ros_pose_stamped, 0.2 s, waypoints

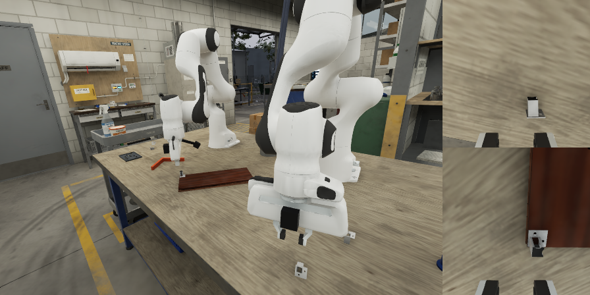R 499 -133 840, 1 0 -100, 55 84 1, 30. L 569 472 833, 11 4 -99, -34 94 0, 30. Camera 923 667 1168, -62 -72 -30, -74 67 -7
right_pose: {position: {x: 0.4986, y: -0.1335, z: 0.8399}, orientation: {x: 0.285, y: 0.959, z: 0.002, w: 0.006}}
right_gripper: {position: 0.0297}
left_pose: {position: {x: 0.5692, y: 0.4724, z: 0.8331}, orientation: {x: -0.172, y: 0.983, z: 0.010, w: 0.060}}
left_gripper: {position: 0.0301}

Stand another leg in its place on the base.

right_pose: {position: {x: 0.4795, y: -0.2200, z: 0.8467}, orientation: {x: 0.292, y: 0.956, z: 0.007, w: 0.002}}
right_gripper: {position: 0.0293}
left_pose: {position: {x: 0.5689, y: 0.4729, z: 0.8331}, orientation: {x: -0.173, y: 0.983, z: 0.009, w: 0.054}}
